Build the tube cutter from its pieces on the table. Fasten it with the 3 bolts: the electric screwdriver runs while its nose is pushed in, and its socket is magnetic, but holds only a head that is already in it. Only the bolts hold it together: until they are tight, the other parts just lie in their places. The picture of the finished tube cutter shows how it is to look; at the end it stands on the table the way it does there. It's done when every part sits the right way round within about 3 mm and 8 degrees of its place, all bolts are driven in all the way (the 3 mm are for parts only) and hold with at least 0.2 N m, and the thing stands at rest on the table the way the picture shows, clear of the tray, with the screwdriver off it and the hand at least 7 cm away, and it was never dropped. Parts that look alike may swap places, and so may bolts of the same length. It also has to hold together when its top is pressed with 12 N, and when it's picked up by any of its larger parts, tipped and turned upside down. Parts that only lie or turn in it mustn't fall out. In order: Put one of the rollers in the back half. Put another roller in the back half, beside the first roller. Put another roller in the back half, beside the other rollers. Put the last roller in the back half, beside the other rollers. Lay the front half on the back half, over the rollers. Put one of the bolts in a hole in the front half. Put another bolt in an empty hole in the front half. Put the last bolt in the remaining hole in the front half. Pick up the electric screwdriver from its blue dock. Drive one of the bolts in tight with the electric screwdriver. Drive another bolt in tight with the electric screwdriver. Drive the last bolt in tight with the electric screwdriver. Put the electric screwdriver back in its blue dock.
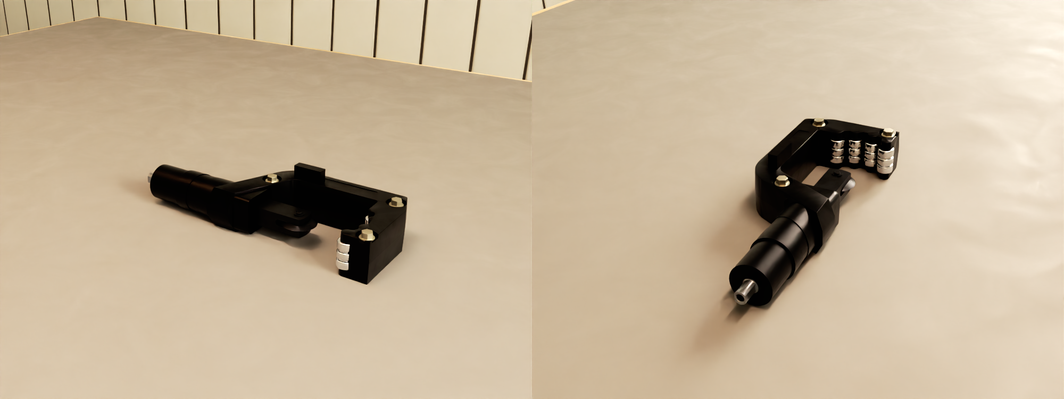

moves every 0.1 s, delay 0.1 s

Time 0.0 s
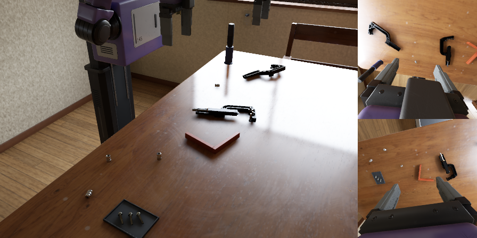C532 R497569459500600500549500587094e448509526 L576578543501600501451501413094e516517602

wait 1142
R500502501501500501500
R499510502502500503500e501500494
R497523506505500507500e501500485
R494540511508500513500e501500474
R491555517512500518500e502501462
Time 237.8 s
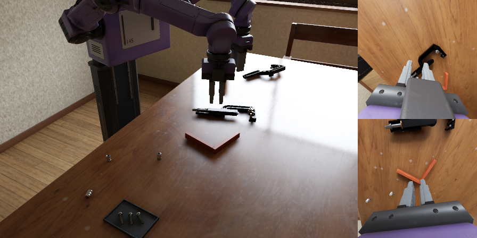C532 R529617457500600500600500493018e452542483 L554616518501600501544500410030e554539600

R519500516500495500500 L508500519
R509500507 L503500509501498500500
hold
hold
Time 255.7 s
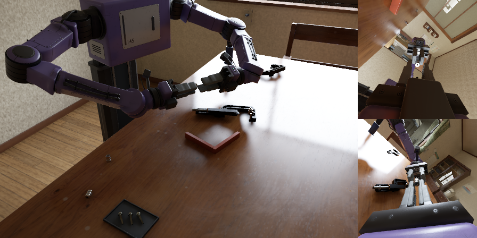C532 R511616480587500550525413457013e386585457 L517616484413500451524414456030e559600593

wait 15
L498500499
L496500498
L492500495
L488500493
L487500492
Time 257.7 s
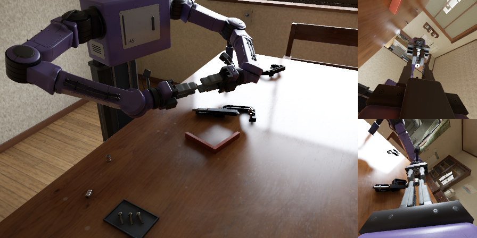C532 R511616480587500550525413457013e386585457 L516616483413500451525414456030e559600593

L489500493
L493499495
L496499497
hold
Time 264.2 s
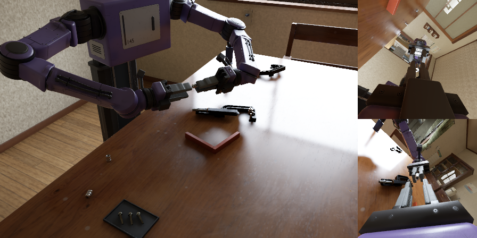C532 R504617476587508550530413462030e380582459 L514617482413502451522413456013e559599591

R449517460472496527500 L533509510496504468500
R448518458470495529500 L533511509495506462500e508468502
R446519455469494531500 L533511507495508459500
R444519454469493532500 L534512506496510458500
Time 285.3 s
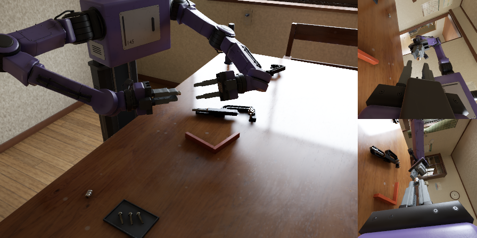C532 R496616467597501525501400500013e369579464 L510615471403504475484413547030e543601565

L483498495
hold
hold
hold
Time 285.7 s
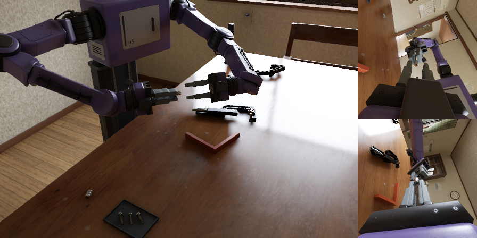C532 R496616467597501526501400500013e369579464 L504614469403501474487413548030e542602565

hold
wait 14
L497500500
L494500499
L489501498
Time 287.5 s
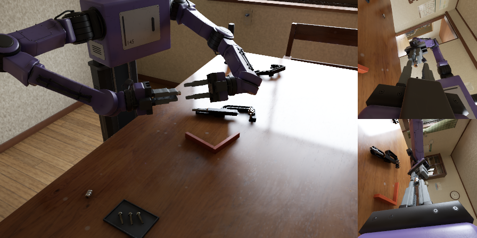C532 R496616467597501526501400500013e369579464 L503614469403501474487413548030e542602565

L485501497
L486502497
L488501497
hold
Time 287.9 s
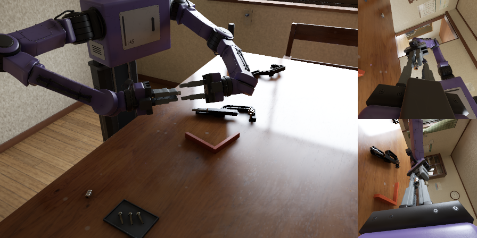C532 R496616467597501526501400500013e369579464 L499614468403501474487413548030e541602564

hold
hold
hold
L500500500499500500470
hold
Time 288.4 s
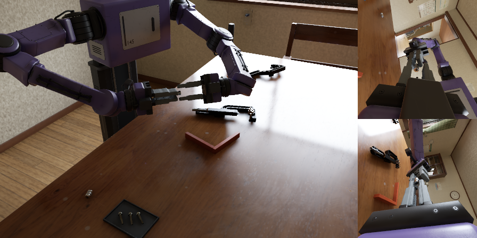C532 R496616467597501526501400500013e369579464 L498615468403501474487413548030e541603564

hold
L500500500500500500500
hold
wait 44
R500499500500500500514
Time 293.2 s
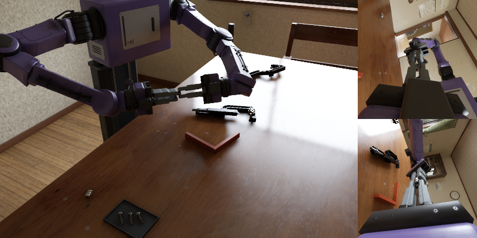C532 R496616467597501526501400500013e369579464 L498615468403500474487413548013e541603564

R500499500500500500511
hold
R498500500
R496501499
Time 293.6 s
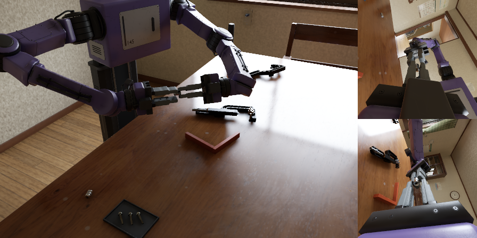C532 R496616467597501526501400500024e369579464 L498615468403500474487413548013e541603564

R488502496500500502500 L501500501
R480504491500500506506 L503500501
R471507484500500512500 L509501503500500497500
R465510476500500519500 L516502504501500494500
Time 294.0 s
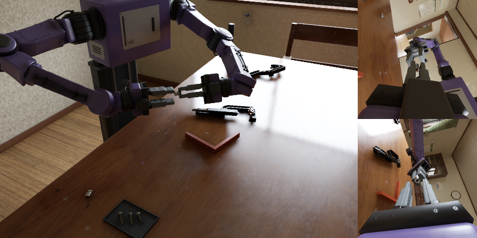C532 R492616466597503526504400500030e366579466 L499615468403500474487413548013e541603564

R462513468500501525500 L525504507501500488500
R460515459500502531500 L534507510502501481500
R458518450500504537500 L541510512502501474500
R457520442499505541500 L546513514503502467500
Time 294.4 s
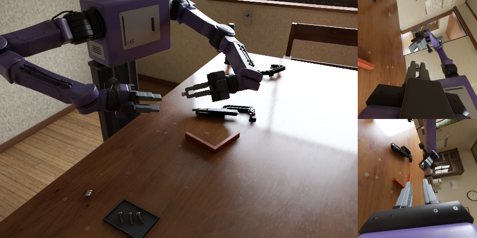C532 R481620457593526526527404499030e357582473 L506616470404513475476415547013e543600565

R455521436499507543500 L548515516503503463500
R454522434498508544500 L551515517504503460500e515464508
R453521432497509544500e520486482 L553516517504504459500
R453520433496510543500 L555516518505504459500
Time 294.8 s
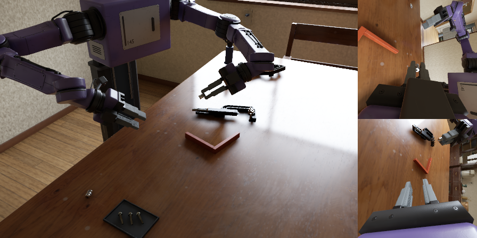C532 R468626439575563521565424497030e357581473 L520621475415548478448428545013e549589568

R452519433496510543500 L557516518505505458500
R452518434495510542500 L558515518506505459500
R452518436494510542500 L558514518507506459500
R455519441493510540500 L558513518507506459500
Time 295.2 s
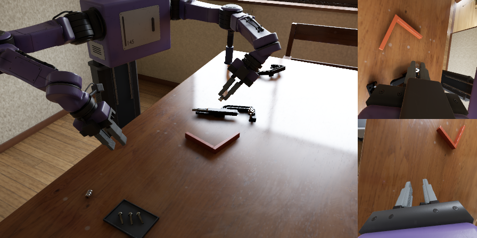C532 R454632419543589512590458492030e365576467 L537626480442580485424454546013e552580570

R459520448493510536500e541486480 L556513517508507460500
R466522457493508530500 L552515515508507462500
R473525466495506522500 L547518513507506466500
R482527477496503514500 L537522510506505473500
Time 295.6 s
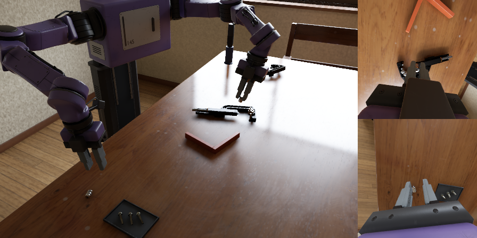C532 R442638403509600503598491484030e377571460 L554630485478597494414483549013e551572570

R489527485498502508500 L529525508504503481500
R495522492 L520527507503502489500
R498516496 L513525505
R499509498 L507520503
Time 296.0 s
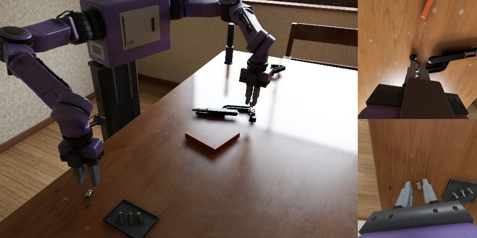C532 R439646398500600501598500481030e383572458 L563638487498600500414499551013e551571570

L503513501500500499500
R500502500 L501507501
hold
hold
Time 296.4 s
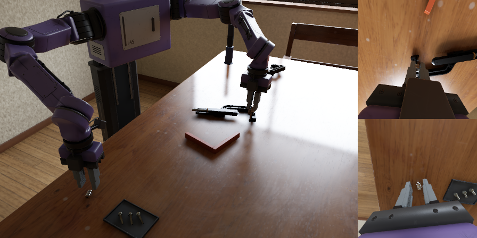C532 R438648398500600501598500481030e384572458 L564642488500600500414500551013e551573569

L500501500
hold
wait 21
L501499501e502503502
Re499502500
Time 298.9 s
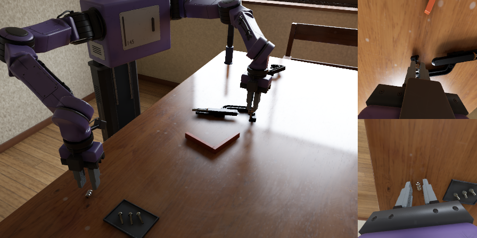C532 R439648398500600500598500481030e384572458 L564642488500600500414500551013e551573569

L501501501
hold
L500503500
L500503500
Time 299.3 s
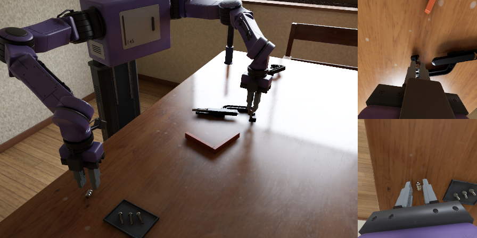C532 R439648398500600500598500481030e384572458 L564643488500600500414500551013e551575570

L500504500
L499504500
L499503499
L499502500
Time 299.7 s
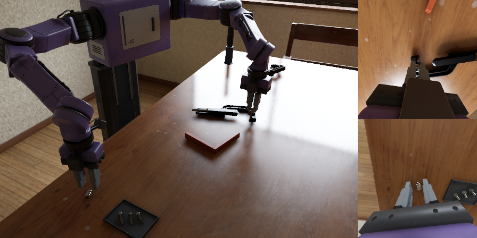C532 R439648398500600500598500481030e383573458 L564644488500600500414500551013e551576570

L500502502
L500501502499500501500
L499501500
L499502500
